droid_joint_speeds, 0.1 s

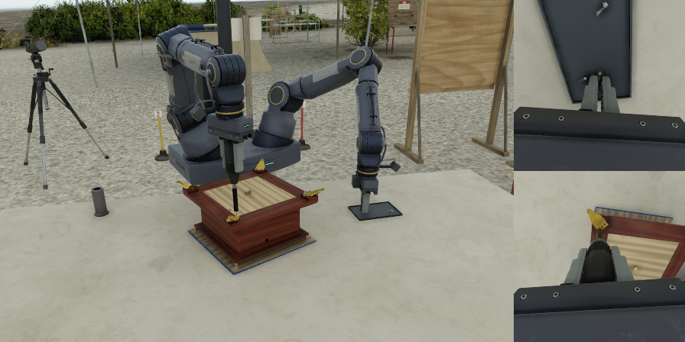R joints -2 40 -2 56 -18 84 74, 592 -269 296, 0 1 -100, -95 -31 0, 31. L joints 19 56 21 89 -53 49 -87, 522 220 20, -1 -2 -100, 87 -49 0, 5. Torso joints 515. Base. Camera 1470 -656 659, -83 42 -37, 47 88 -3

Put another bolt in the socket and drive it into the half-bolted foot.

[0.02, 0.01, 0.00, 0.01, 0.00, -0.03, -0.02, 0.81, 0.02, 0.03, 0.00, -0.06, 0.01, 0.02, -0.04, 0.93, 0.000, 0.000, 0.000, 0.00]
